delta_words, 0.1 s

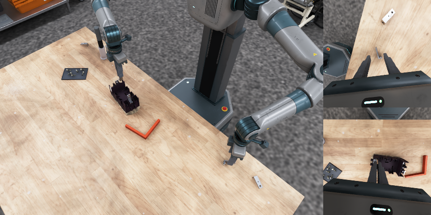R -223 934 900, 0 100 0, 59 0 -81, 4. L 318 1022 462, 0 100 1, -27 1 -96, 50. Base. Camera 1083, 0 81 59, 100 0 0

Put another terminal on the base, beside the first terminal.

R right 0 close 4 L right 1 down 3 tipaway 0 B500500500
